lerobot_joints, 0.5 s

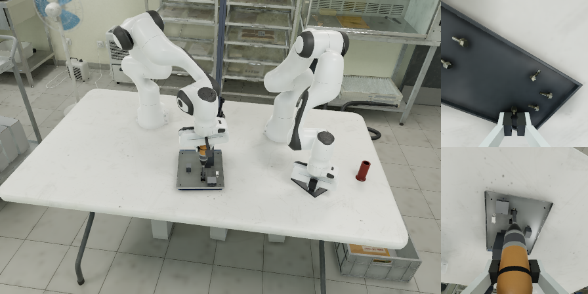R joints -1 27 44 107 -17 63 -149, 522 13 210, -15 -7 -99, 34 -94 1, 35. L joints -27 25 6 145 -15 11 -24, 479 498 17, -1 0 -100, 30 95 0, 6. Camera 1648 196 1075, -80 -8 -60, -13 99 4
{"right_j1.pos": -1.5, "right_j2.pos": 27.2, "right_j3.pos": 44.2, "right_j4.pos": 107.4, "right_j5.pos": -17.4, "right_j6.pos": 63.0, "right_j7.pos": -149.3, "right_grip.pos": 43, "left_j1.pos": -27.5, "left_j2.pos": 24.8, "left_j3.pos": 6.4, "left_j4.pos": 145.0, "left_j5.pos": -14.9, "left_j6.pos": 10.8, "left_j7.pos": -24.4, "left_grip.pos": 7}

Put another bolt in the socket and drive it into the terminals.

{"right_j1.pos": -1.5, "right_j2.pos": 27.1, "right_j3.pos": 44.2, "right_j4.pos": 107.4, "right_j5.pos": -17.4, "right_j6.pos": 63.1, "right_j7.pos": -149.3, "right_grip.pos": 0, "left_j1.pos": -27.4, "left_j2.pos": 24.8, "left_j3.pos": 6.3, "left_j4.pos": 145.0, "left_j5.pos": -14.7, "left_j6.pos": 10.8, "left_j7.pos": -24.1, "left_grip.pos": 0}
